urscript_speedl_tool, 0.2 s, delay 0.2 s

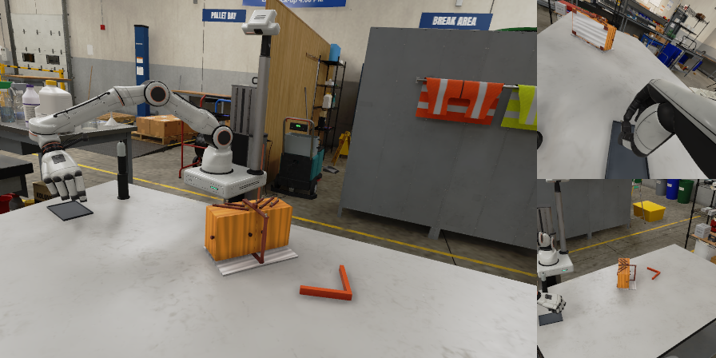R -617 459 1005, 24 97 6, 61 -11 -78, 0, tips 24 55 154, 26 76 156, 9 62 101, -14 58 90, -31 56 81. Base. Camera 503, 3 30 95, 100 -10 0

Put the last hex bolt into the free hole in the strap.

speedl(in_tool([0.109, 0.192, -0.002, 0.02, -0.04, -0.58]), a=5)
rq_move(254)
set_thumb([0.000, 0.000, 0.000])
set_index([0.000, 0.000, 0.000])
set_middle([0.000, 0.000, 0.000])
set_ring([0.000, 0.000, 0.000])
set_little([0.000, 0.000, 0.000])
set_base([0.000, 0.000, 0.00])
